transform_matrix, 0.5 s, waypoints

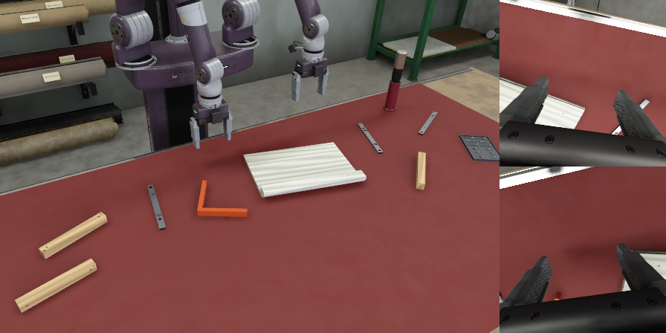R 346 -61 833, 0 0 -100, 1 100 0, 94. L 331 301 899, 0 0 -100, 0 100 0, 94. Base. Camera 1398 -516 1543, -71 40 -58, 48 88 1
right matrix: -1.000 0.005 -0.003 0.346 0.005 1.000 0.000 -0.061 0.003 0.000 -1.000 0.833; gripper: 0.094
left matrix: -1.000 0.001 -0.005 0.331 0.001 1.000 -0.002 0.301 0.005 -0.002 -1.000 0.899; gripper: 0.094
base: 0.000 0.000 0.000

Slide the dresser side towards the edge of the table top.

left matrix: -0.979 0.128 0.160 0.495 0.123 0.992 -0.038 0.211 -0.163 -0.018 -0.986 0.874
